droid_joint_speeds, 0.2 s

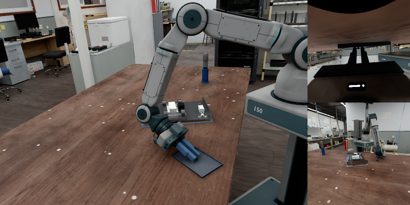R joints 39 67 8 92 29 76 20, 447 -97 17, -26 84 -47, -96 -29 0, 12. Torso joints 525. Base. Camera 864 394 497, -45 -80 -40, -85 52 -7

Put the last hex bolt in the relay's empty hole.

[0.00, 0.00, 0.00, 0.00, 0.00, 0.00, 0.00, 0.90, 0.000, 0.000, 0.000, 0.00]
